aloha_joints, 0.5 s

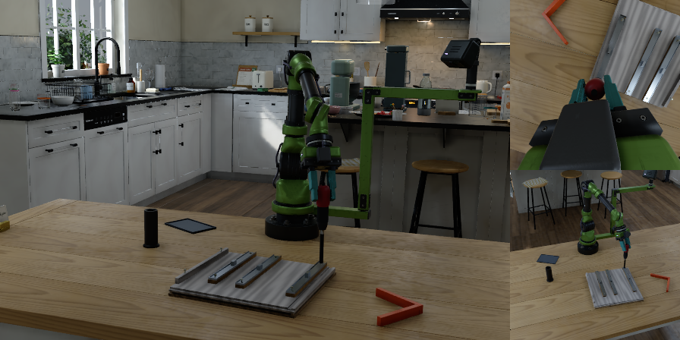R joints -16 -3 10 121 -9 43 -12, 350 171 968, 38 19 -91, 43 -90 -1, 34. Camera 1947 514 1327, -93 -31 -18, -31 95 2
[-0.278, -0.057, 0.170, 2.117, -0.166, 0.745, -0.216, 0.36]

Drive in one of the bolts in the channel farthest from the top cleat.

[-0.277, -0.050, 0.169, 2.130, -0.154, 0.719, -0.213, 0.00]
